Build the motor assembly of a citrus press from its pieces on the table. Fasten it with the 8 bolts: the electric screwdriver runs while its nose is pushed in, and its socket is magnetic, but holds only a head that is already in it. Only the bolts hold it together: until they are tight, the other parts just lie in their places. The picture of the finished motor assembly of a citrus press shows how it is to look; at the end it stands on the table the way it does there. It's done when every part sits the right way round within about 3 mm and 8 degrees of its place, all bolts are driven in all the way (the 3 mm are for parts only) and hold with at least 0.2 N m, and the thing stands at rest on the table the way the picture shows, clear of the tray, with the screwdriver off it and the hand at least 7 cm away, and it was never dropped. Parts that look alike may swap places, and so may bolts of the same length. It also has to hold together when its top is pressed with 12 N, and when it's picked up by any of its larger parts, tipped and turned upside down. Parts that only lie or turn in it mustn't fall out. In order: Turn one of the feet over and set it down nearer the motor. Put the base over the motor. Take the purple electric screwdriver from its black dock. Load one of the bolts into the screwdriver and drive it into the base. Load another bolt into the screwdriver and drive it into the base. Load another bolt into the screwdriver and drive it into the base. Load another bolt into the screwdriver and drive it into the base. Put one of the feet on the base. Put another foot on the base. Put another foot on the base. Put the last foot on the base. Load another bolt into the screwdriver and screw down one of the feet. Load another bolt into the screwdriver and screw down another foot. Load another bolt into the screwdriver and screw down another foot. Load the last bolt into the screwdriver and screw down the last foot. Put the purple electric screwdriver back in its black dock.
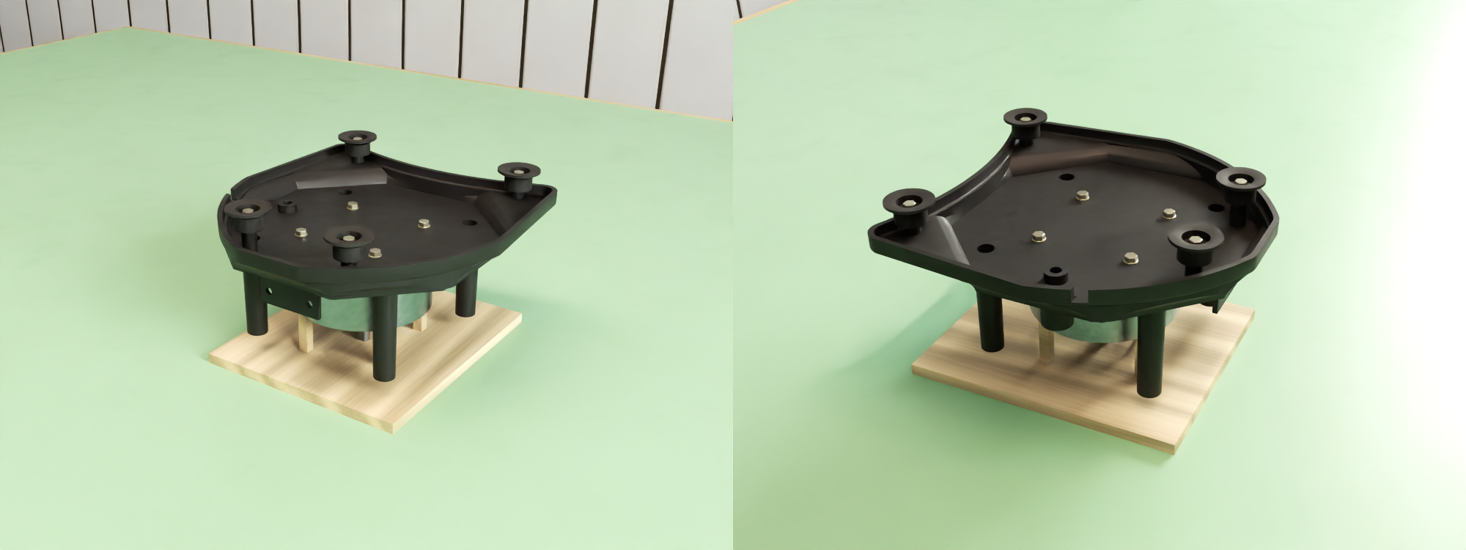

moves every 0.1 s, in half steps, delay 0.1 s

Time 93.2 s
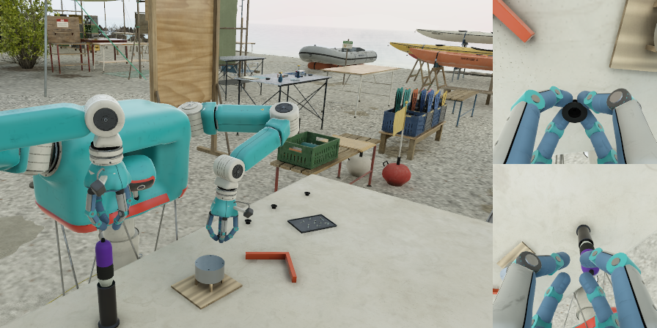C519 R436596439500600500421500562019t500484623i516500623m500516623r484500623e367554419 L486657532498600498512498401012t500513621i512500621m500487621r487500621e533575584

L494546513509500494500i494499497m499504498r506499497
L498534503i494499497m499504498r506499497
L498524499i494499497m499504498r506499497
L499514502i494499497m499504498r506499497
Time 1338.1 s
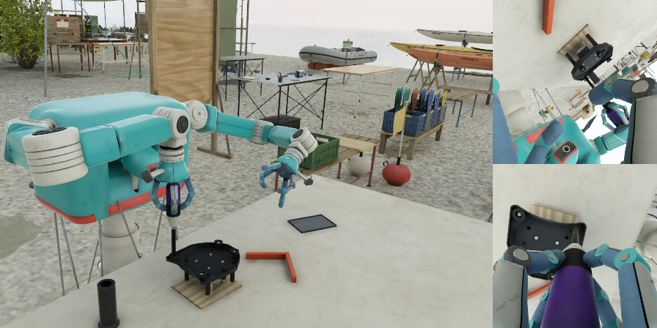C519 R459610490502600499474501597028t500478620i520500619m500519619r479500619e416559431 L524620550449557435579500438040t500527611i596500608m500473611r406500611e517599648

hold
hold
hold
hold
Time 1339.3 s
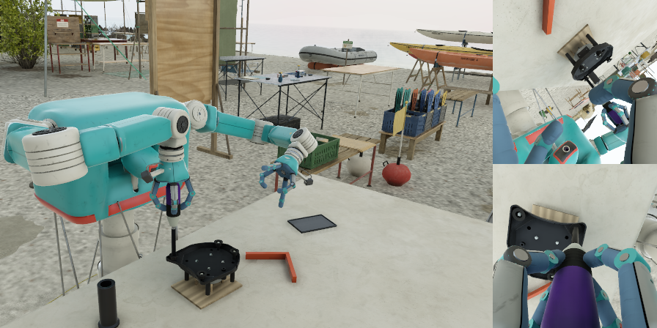C519 R459610490502600499474501597028t500478620i520500619m500519619r479500619e416559431 L524620550449557435579500438040t500527611i596500608m500473611r406500611e517599648

hold
hold
hold
hold
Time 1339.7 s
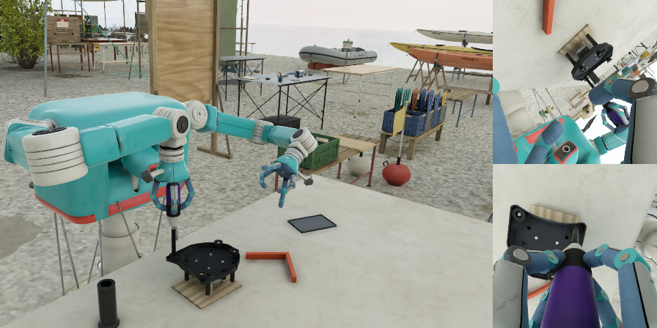C519 R459610490502600499474501597028t500478620i520500619m500519619r479500619e416559431 L524620550449557435579500438040t500527611i596500608m500473611r406500611e517599648

hold
hold
hold
hold
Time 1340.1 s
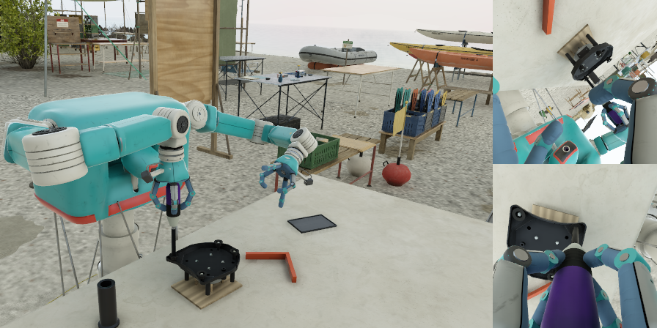C519 R459610490502600499474501597028t500478620i520500619m500519619r479500619e416559431 L524620550449557435579500438040t500527611i596500608m500473611r406500611e517599648

hold
hold
hold
hold
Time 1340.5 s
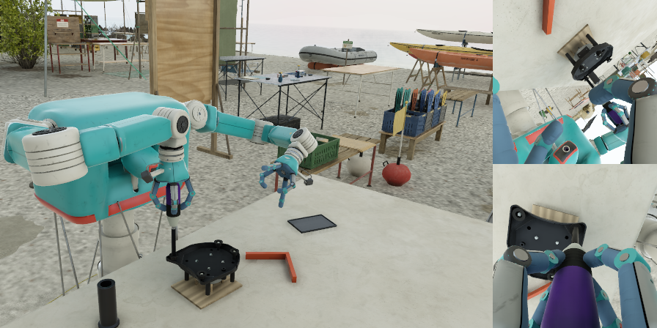C519 R459610490502600499474501597028t500478620i520500619m500519619r479500619e416559431 L524620550449557435579500438040t500527611i596500608m500473611r406500611e517599648

Rr534499475
Rr534499475
Rr534499475
Rr534499475
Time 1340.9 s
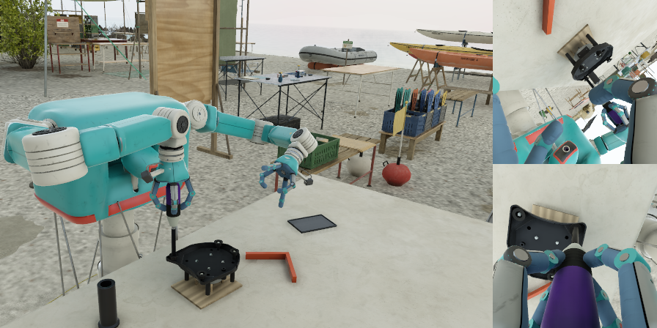C519 R459610490502600499474501597028t500478620i520500619m500519619r479500619e416559431 L524620550449557435579500438040t500527611i596500608m500473611r406500611e517599648

Rr534499475
Rr534499475
Rr534499475
Rr534499475
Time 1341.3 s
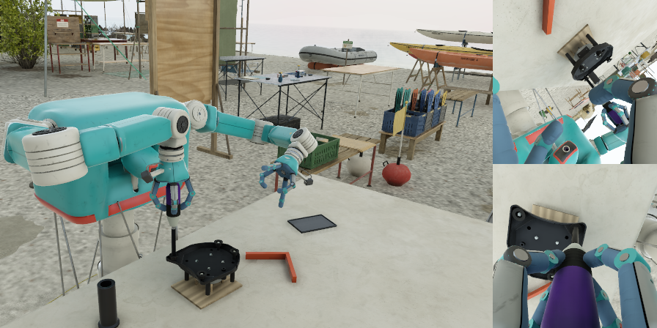C519 R459610490502600499474501597028t500478620i520500619m500519619r479500619e416559431 L524620550449557435579500438040t500527611i596500608m500473611r406500611e517599648

Rr534499475
Ri467499476r534499475
R497500499i467499476r534499475
R498488501i467499476r534499475
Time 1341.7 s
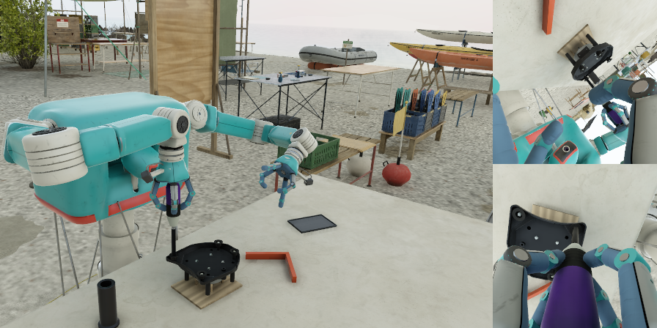C519 R459610489502600499474501597028t500478620i520500619m500519619r479500619e416559431 L524620550449557435579500438040t500527611i596500608m500473611r406500611e517599648

R494474495498498501500i467499476r534499475
R482454483498490501500i466499476r534499475
R468440464500478500500i466499475r534499475
R451456444500466500500i466499475r534499474
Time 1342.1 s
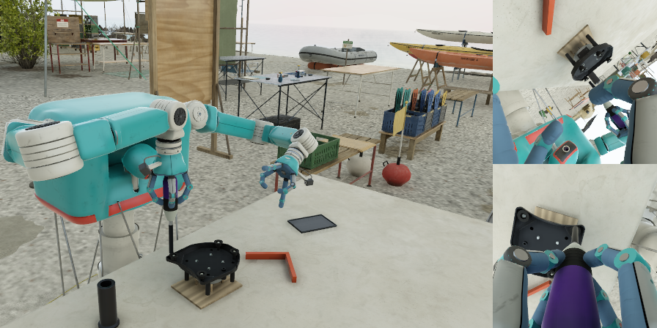C519 R455602485502600499467501594028t500478620i520500619m500519619r479500620e411555428 L524620550449557435579500438040t500527611i596500608m500473611r406500611e517599648

R439476431500458500500i466499475r534499475
R435484426501456502500i466499475r534499475
R434484429501454502500i466499475r534499475
R432484429500454500500i466499475r534499475
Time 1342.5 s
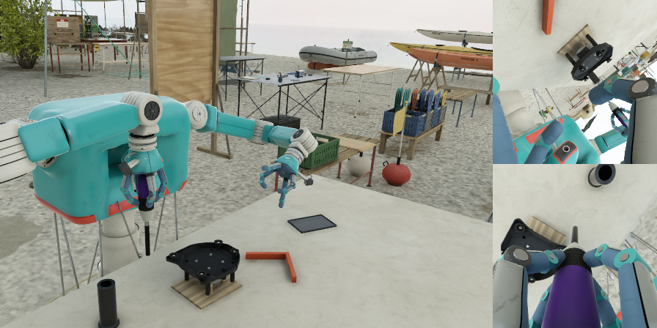C519 R442598470501600500438501579028t500478620i520500619m500519619r479500620e391557419 L524620550449557435579501438040t500527611i596500608m500473611r406500611e517599648

R434490429498458501500i466499475r534499475
R439502433498468501500i466499475r534499475
R449512443500478500500i466499475r534499475
R464516459i466499475r534499475
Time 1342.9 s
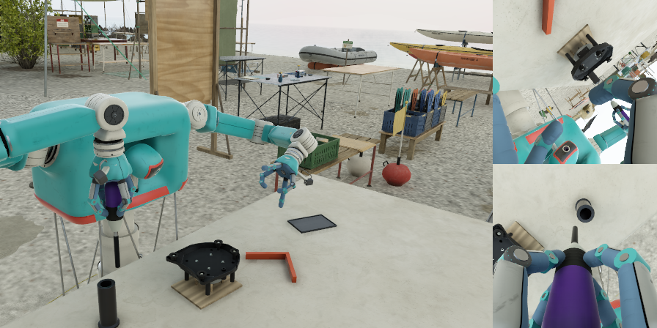C519 R428600455502600501421501561028t500478620i520500619m500519619r479500620e369559416 L524620550449557435579501438040t500527611i596500608m500473611r406500611e517599648

R480512477i466499475r534499475
R493504492i466499475r534499475
Ri466499475r534499475
Ri466499475r534499475
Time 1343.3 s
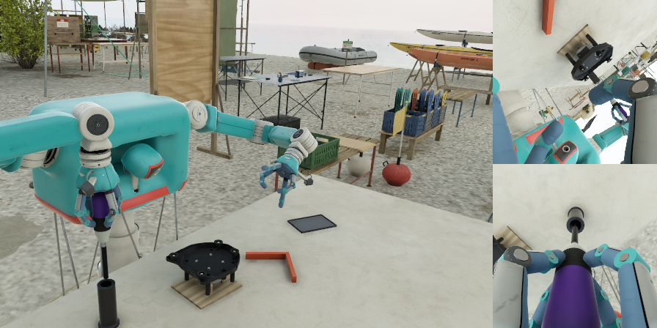C519 R427602452501600501420501561028t500478620i520500619m500519619r479500620e364560416 L524620550449557435579500438040t500527611i596500608m500473611r406500611e517599648

Ri466499475r534499475
Ri466499475r534499475
R498494501i466499475r534499475
Ri466499475r534499475
Rr534499474
Rr534499474
Rr534499474
Rr534499474
Ri466499474r534499474
Ri466499474r534499474
Ri466499474r534499474
Ri466499474r534499474
Ri466499474r534499474
Ri466499474r534499474
Ri466499474r534499474
Ri466499474r534499474
Ri466499474r534499474
Ri466499474r534499474
Ri466499474r534499474
Ri466499474r534499474
Ri466499474r534499474
Ri466499474r534499474
Ri466499474r534499474
Ri466499474r534499474
Ri466499474r534499474
Ri466499474r534499474
Ri466499474r534499474
Ri466499474r534499474
Ri466499474r534499474
Ri466499474r534499474
Ri466499474r534499474
Ri466499474r534499474
Ri466499474r534499474
Ri466499474r534499474
Ri466499474r534499474
Ri466499474r534499474
Ri466499474r534499474
Ri466499474r534499474
Ri466499474r534499474
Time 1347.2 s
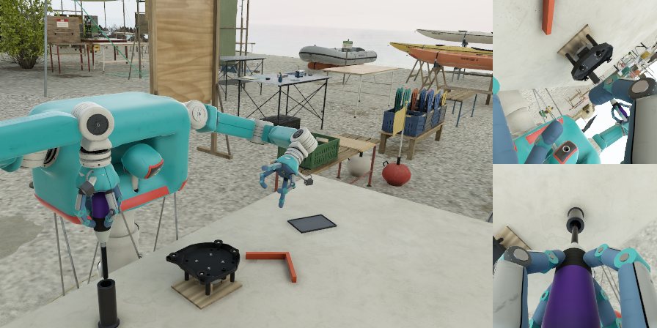C519 R427602452501600501420501561028t500478620i520500619m500519619r479500620e364559417 L524620550449557435579500438040t500527611i596500608m500473611r406500611e517599648

Ri466499474r534499474
Ri466499474r534499474
Ri466499474r534499474
Ri466499474r534499474
Ri466499474r534499474
Ri466499474r534499474
Ri466499474r534499474
Rt500524486i466499474r534499475
Ri466499474r534499475
Ri466499474r534499474
Rt500524485i466499474r534499474
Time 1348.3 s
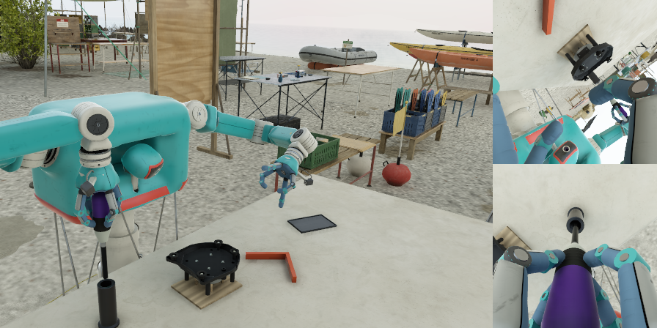C519 R427602452501600501420501561028t500478620i520500619m500519619r479500620e364559417 L524620550449557435579500438040t500527611i596500608m500473611r406500611e517599648

Ri466499474r534499475
Ri466499474r534499475
Ri466499474r534499475
Ri466499474r534499475
Ri466499474r534499475
Ri466499474r534499475
Ri466499474r534499475
Ri466499474r534499475
Ri466499474r534499475
Ri466499474r534499475
Ri466499474r534499475
Ri466499474r534499475
Ri466499474r534499475
Ri466499474r534499475
Ri466499474r534499475
Ri466499474r534499475
Ri466499474r534499475
Ri466499474r534499475
Ri466499474r534499475
Ri466499474r534499475
Ri466499474r534498475
Ri466499474r534498475
Ri466499474r534498475
Ri466498474r534498475
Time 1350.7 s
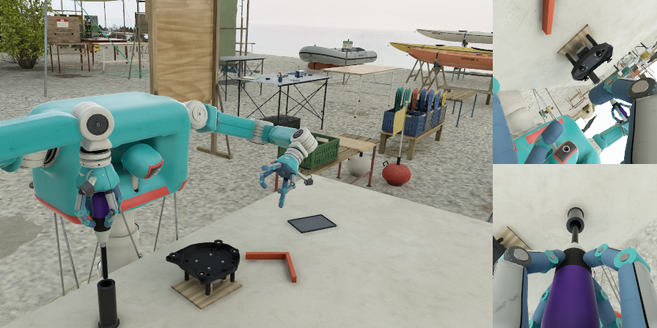C519 R427602452501600501420501561028t500478620i520500619m500519619r479500620e364559417 L524620550449557435579500438040t500527611i596500608m500473611r406500611e517599648

Ri466498474r534498475
Ri466498474r534498475
Ri466498474r534498475
Ri466498474r534498475
Ri466498474r534498475
Ri466498474r534498475
Ri466498474r534498475
Ri466498474r534498475
Ri466498474r534498475
Ri466498474r534498475
Ri466498474r534498475
Ri466498474r534498475
Ri466498474r534498475
Ri466498474r534498475
Ri466498474r534498475
Ri466498474r534498475
Ri466498474r534498475
Ri466498474r534498475
Ri466498474r534498475
Ri466498474r534498475
Ri466498474r534498475
Ri466498474r534498475
Ri466498474r534498475
Ri466498474r534498475
Ri466498474r534498475
Ri466498474r534498475
Ri466498474r534498475
Ri466498474r534498475
Ri466498474r534498475
Ri466498474r534498475
Ri466498474r534498475
Ri466498474r534498475
Ri466498474r534498475
Ri466498474r534498475
Ri466498474r534498475
Ri466498474r534498475
Ri466498474r534498475
Ri466498474r534498475
Ri466498474r534498475
Ri466498474r534498475
Ri466498474r534498475
Ri466498474r534498475
Ri466498474r534498475
Ri466498473r534498475
Ri466498473r534498475
Ri466498474r534498475
Ri466498474r534498475
Ri466498474r534498475
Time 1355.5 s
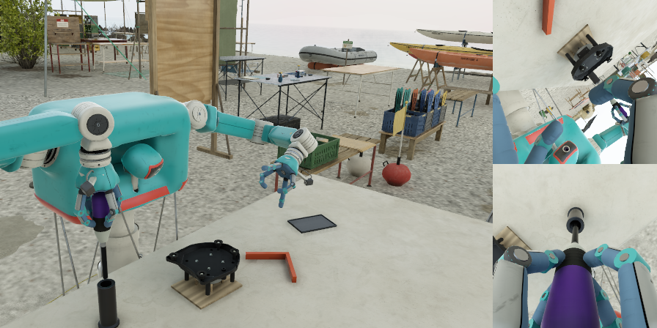C519 R427602452501600501420501561028t500478620i520500619m500519619r479500620e364559417 L524620550449557435579500438040t500527611i596500608m500473611r406500611e517599648

Ri466498474r534498475
Ri466498473r534498475
Ri466498473r534498475
Ri466498474r534498475
Ri466498474r534498475
Ri466498474r534498475
Ri466498473r534498475
Ri466498473r534498475
Ri466498473r534498475
Ri466498474r534498475
Ri466498474r534498475
Ri466498473r534498475
Ri466498473r534498475
Ri466498473r534498475
Ri466498473r534498475
Ri466498473r534497475
Ri466498473r534497475
Ri466498473r534497475
Ri466498473r534497475
Ri466498473r534497475
Ri466498473r534497475
Ri466498473r534497475
Ri466498473r534497475
Ri466497473r534497475
Ri466497473r534497475
Ri466497473r534497475
Ri466497473r534497475
Ri466497473r534497475
Ri466497473r534497475
Ri466497473m500468476r534497475
Ri466497473r534497475
Ri466497473r534497475
Ri466497473r534497475
Ri466497473r534497475
Ri466497473r534497475
Ri466497473r534497475
Ri466497473r534497475
Ri466497473r534497475
Ri466497473r534497475
Ri466497473r534497475
Ri466497473r534497475
Ri466497473r534497475
Ri466497473r534497475
Ri466497473r534497475
Ri466497473r534497475
Ri466497473r534497475
Ri466497473r534497475
Ri466497473r534497475
Ri466497473r534497475
Ri466497473r534497475
Ri466497473r534497475
Ri466497473r534497475
Ri466497473r534497475
Ri466497473r534497475
Ri466497473r534497475
Ri466497473r534497475
Ri466497473r534497475
Ri466497473r534497475
Ri466497473r534497475
Ri466497473r534497475
Ri466497473r534497475
Ri466497473r534497475
Ri466497473r534497475
Ri466497473r534497475
Ri466497473r534497475
Ri466497473r534497475
Ri466497473r534497475
Ri466497473r534497475
Ri466497473r534497475
Ri466497473r534497475
Ri466497473r534497475
Ri466497473r534497475
Ri466497473r534497475
Ri466497473r534497475
Ri466497473r534497475
Ri466497473r534497475
Ri466497473r534497475
Ri466497473r534497475
Ri466497473r534497475
Ri466497473r534497475
Ri466497473r534497475
Ri466497473r534497475
Ri466497473r534497475
Ri466497473r534497475
Ri466497473r534497475
Ri466497473r534497475
Ri466497473r534497475
Ri466497473r534497475
Ri466497473r534497475
Ri466497473m500468477r534497475
Ri466497473r534497475
Ri466497473r534497475
Ri466497473r534497475
Ri466497473r534497475
Ri466497473r534497475
Ri466497473r534497475
Ri466497473r534497475
Ri466497473r534497475
Ri466497473r534497475
Ri466497473r534497475
Ri466497473r534497475
Ri466497473r534497475
Ri466497473r534497475
Ri466497473r534497475
Ri466497473r534497475
Ri466497473r534497475
Ri466497473r534497475
Ri466497473r534497475
Ri466497473r534497475
Ri466497473r534497475
Ri466497473r534497475
Ri466497473r534497475
Ri466497473r534497475
Ri466497473r534497475
Ri466497473r534497475
Ri466497473r534497475
Ri466497473r534497475
Ri466497473r534497475
Ri466497473r534497475
Ri466497473r534497475
Ri466497473r534497475
Ri466497473r534497475
Ri466497473r534497475
Ri466497473r534497475
Ri466497473r534497475
Ri466497473r534497475
Ri466497473r534497475
Ri466497473r534497475
Ri466497473r534497475
Ri465497473r534497475
Ri465497473r534497475
Ri466497472r534497475
Ri466497472r534497475
Ri466497473r534497475
Ri466497473r534497475
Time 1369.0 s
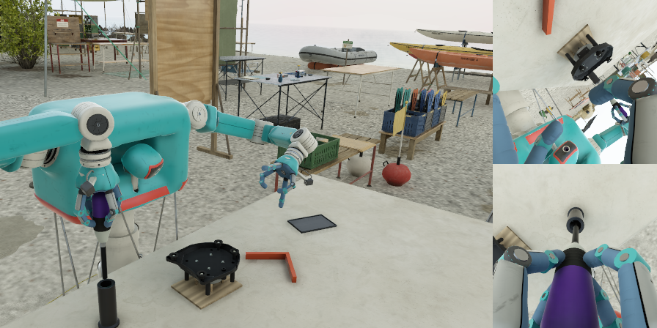C519 R427602452501600501420501561028t500478620i520500619m500519619r479500620e364559417 L524620550449557435579500438040t500527611i596500608m500473611r406500611e517599648

Ri466497473r534497475
Ri466497473r534497475
Ri466497473r534497475
Ri466497473r534497475
Ri466497473r534497475
Ri466497473r534497475
Ri466497473r534497475
Ri466497473r534497475
Ri466497473r534497475
Ri466497473r534497475
R500500500i466497473r534497475
R499504498i466497473r534497474
R499510498i466497473r534497474
R498512501i466497473m500469477r534497475
R499514503i466497473r534497475
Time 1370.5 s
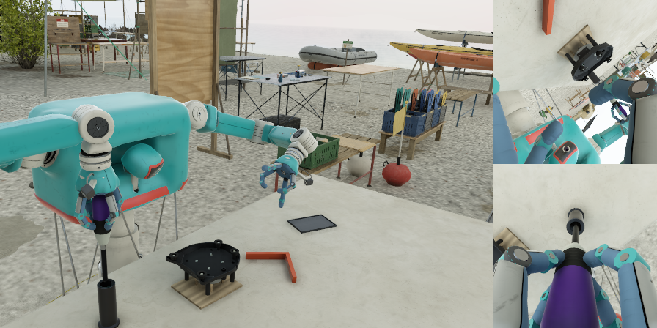C519 R427604452501600501421501561028t500478620i520500619m500519619r479500620e364561416 L524620550449557435579500438040t500527611i596500608m500473611r406500611e517599648

R499516503i466497473r534497474
R498516501i466497473r535497474
R498516501i466497473r534497474
R501518502i466497473r534497474
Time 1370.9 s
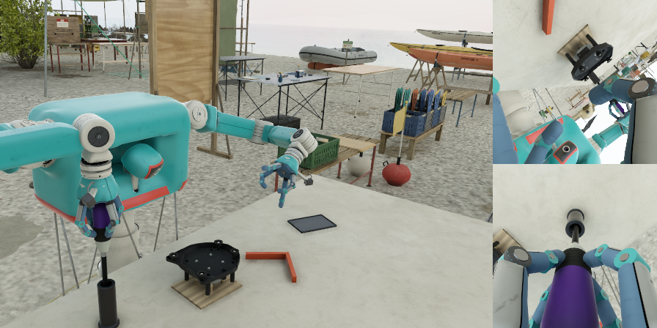C519 R427609452502600501420501561028t500478620i520500619m500519619r479500620e363563416 L524620550449557435579500438040t500527611i596500608m500473611r406500611e517599648

R501526502i466497473r534497474
R499538503i466497473r534497474
R499548503i466497473r534497474
R498554501i466497473r535497474
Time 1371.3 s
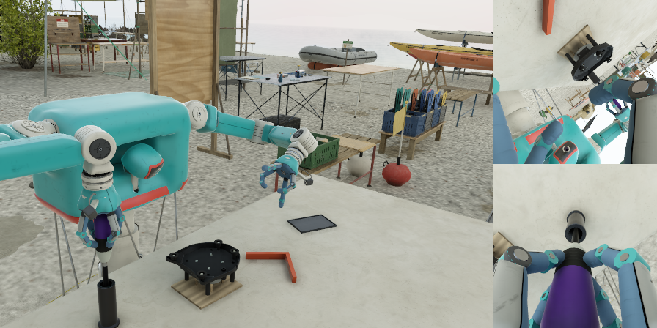C519 R427617452501600501420501561028t500478620i520500619m500519619r479500620e364567415 L524620550449557435579500438040t500527611i596500608m500473611r406500611e517599648

R498554501i466497473r535497474
R499546503i466497473r535497474e502520499
R501534502i466497473r535496474
R500520500i466497473r535496474
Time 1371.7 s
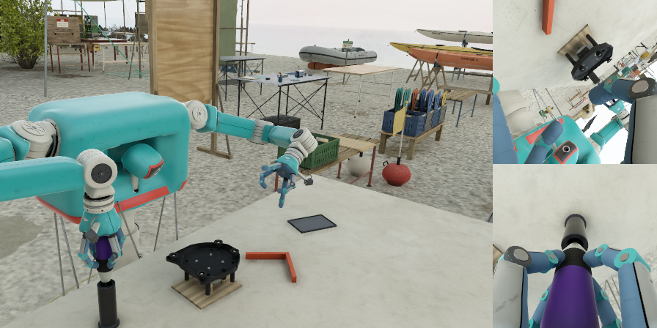C519 R427628452501600501420501561028t500478620i520500619m500519619r479500620e364572415 L524620550449557435579500438040t500527611i596500608m500473611r406500611e517599648

R498510501i466497473r535496474
R500502500i466497473r535496474
Ri466497474r535496475
R500498500i466497474m500469478r535496475
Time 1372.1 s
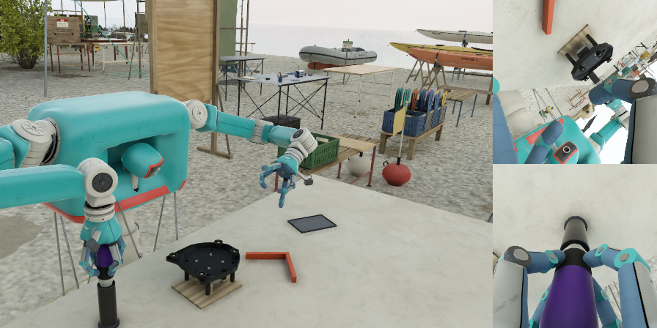C519 R427631452501600501420501561028t500478620i520500619m500519619r479500620e364574415 L524620550449557435579500438040t500527611i596500608m500473611r406500611e517599648

Ri466497473r535496474
Ri466497474r535496474
Ri466497474r535496474
Ri466497474r535496474
Ri466497474r535496474
Ri466497474r535496474
Ri466497474r535496474
Ri466497474r535496474
Ri466497474r535496474
Rt500525485i466497474r535496474
Ri466497474r535496474
Ri466497474r535496474
R500500500t500517491i475498485m500478487r525498485
Rt500504499i493499498m500494498r507499498
Rt500499500i501500500m500501500r499500500
Rt500498500i502500500m500502500r498500500
hold
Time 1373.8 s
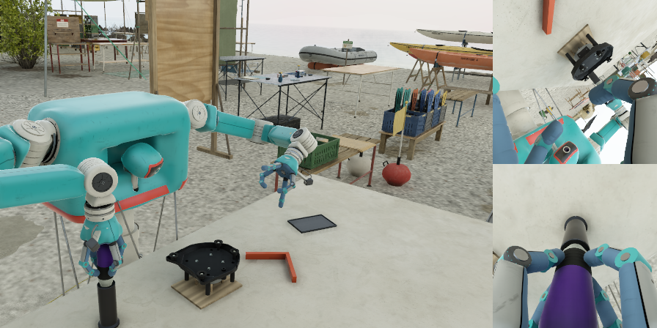C519 R427631452502600501420501561031t500476621i522500620m500521620r477500620e364573415 L524620550449557435579500438040t500527611i596500608m500473611r406500611e517599648

hold
Rt500495501i505500501m500506501r494500501
Rt500492502i510500503m500511503r491500502
Ri510500503m500511503r491500502
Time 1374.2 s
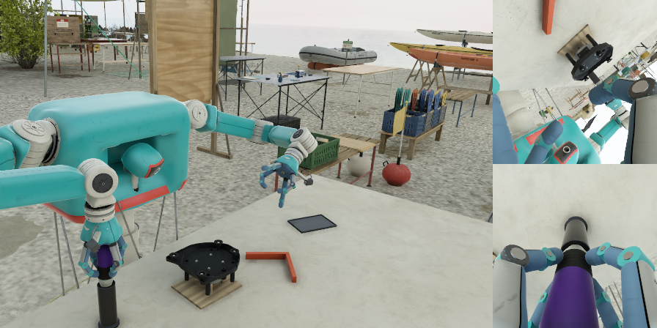C519 R427631452502600501421501561038t500473621i525500620m500525620r474500621e364574415 L524620550449557435579500438040t500527611i596500608m500473611r406500611e517599648

Rt500495501r494500502
Rt500497501
Ri502500501r498500501
Rt500493500i507500500m500506500r493500500
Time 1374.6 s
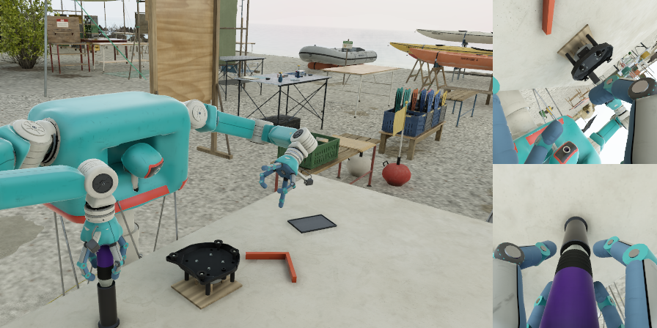C519 R427631452502600501421501561055t500466623i534500623m500534623r466500623e364574415 L524620550449557435579500438040t500527611i596500608m500473611r406500611e517599648

Rt500492500i509500500m500509500r491500500
Rt500493500
Rr496500500
hold
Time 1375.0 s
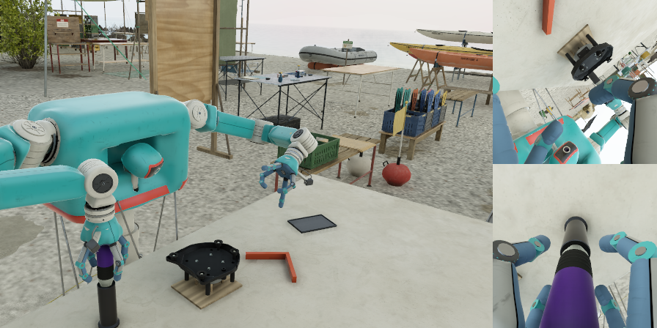C519 R427631452502600501420501561071t500458623i542500623m500542623r458500623e364574415 L524620550449557435579500438040t500527611i596500608m500473611r406500611e517599648

hold
R498492501
R498478501
R499456503t500496500i505500500m500504500r495500500
R496426501
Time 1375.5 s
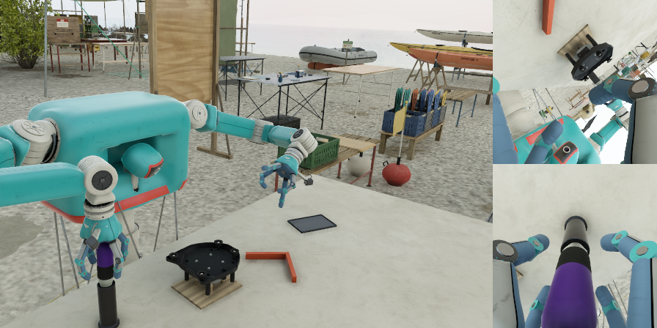C519 R427625452502600501420501561075t500456623i544500623m500544623r456500623e364571415 L524620550449557435579500438040t500527611i596500608m500473611r406500611e517599648

R496406501
R498398501
R498406501t500499500
R500428500
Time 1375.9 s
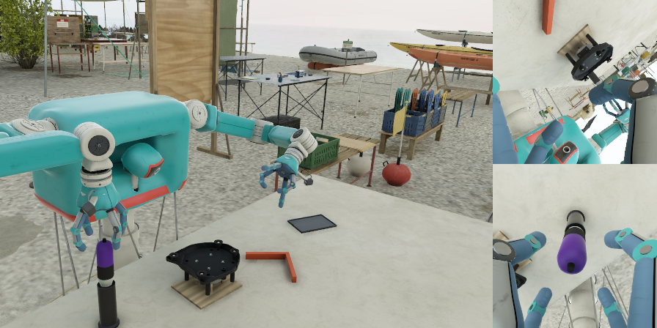C519 R427605452502600500420501561079t500454623i547500623m500546623r453500623e363562416 L524620550449557435579500438040t500527611i596500608m500473611r406500611e517599648

R500454500
R500478500
hold
hold
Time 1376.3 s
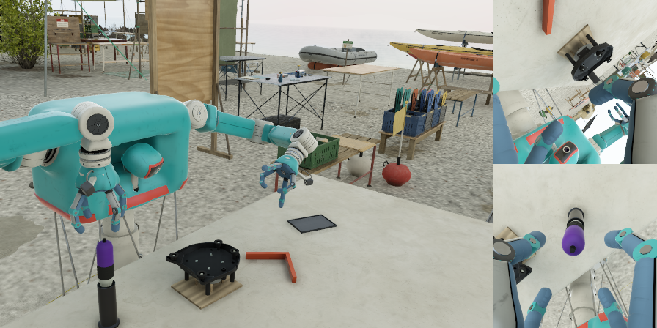C519 R427602452502600501420501561079t500453623i547500623m500546623r453500623e364560416 L524620550449557435579500438040t500527611i596500608m500473611r406500611e517599648

hold
hold
hold
R498496501
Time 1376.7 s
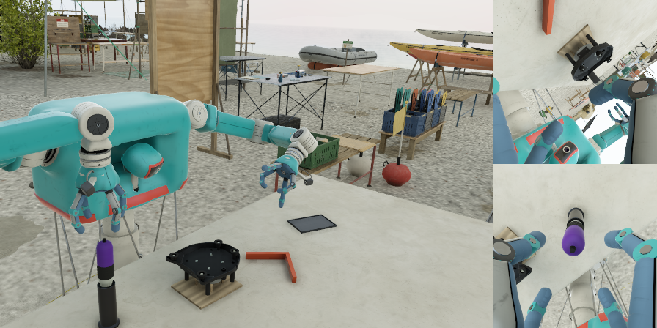C519 R427602452502600501420501561079t500453623i547500623m500546623r453500623e364560416 L524620550449557435579500438040t500527611i596500608m500473611r406500611e517599648

hold
hold
hold
hold
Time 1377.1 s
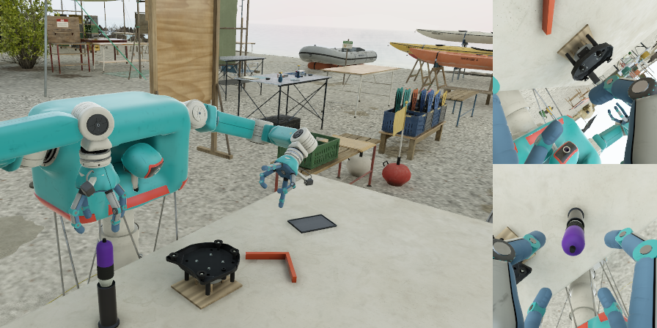C519 R427602452501600501420501561079t500453623i547500623m500546623r453500623e364560416 L524620550449557435579500438040t500527611i596500608m500473611r406500611e517599648

done
